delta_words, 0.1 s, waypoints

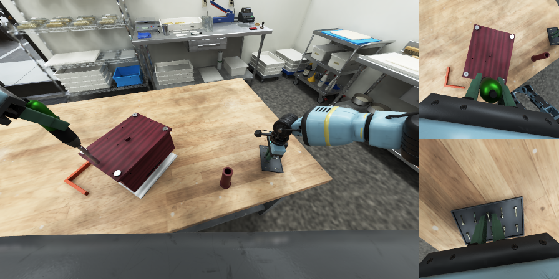R 286 573 376, 0 100 0, 12 0 99, 13. L -350 216 235, 21 90 37, 87 0 -49, 32. Base. Camera 1350, 0 76 64, 100 0 0

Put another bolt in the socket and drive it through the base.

R down 3 near 1 tipaway 0 L down 3 away 1 tipaway 0 close 32 B500499500
